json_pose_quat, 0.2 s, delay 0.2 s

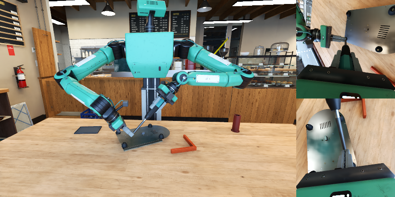R 500 -66 83, -26 58 -78, 91 41 0, 2. L 446 51 201, 29 -64 -72, -30 65 -70, 28. Base. Camera 1146 82 431, -97 -9 -24, -9 100 -1
{"right": {"position": [0.500, -0.066, 0.083], "rotation": [0.282, -0.512, -0.791, -0.182], "gripper": 0.002}, "left": {"position": [0.446, 0.051, 0.201], "rotation": [0.078, -0.198, 0.905, -0.368], "gripper": 0.028}, "base": [0.000, 0.000, 0.000]}

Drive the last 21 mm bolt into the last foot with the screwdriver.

{"right": {"position": [0.500, -0.067, 0.083], "gripper": 0.000}, "left": {"position": [0.446, 0.050, 0.200], "rotation": [0.046, -0.279, 0.883, -0.374], "gripper": 0.000}}
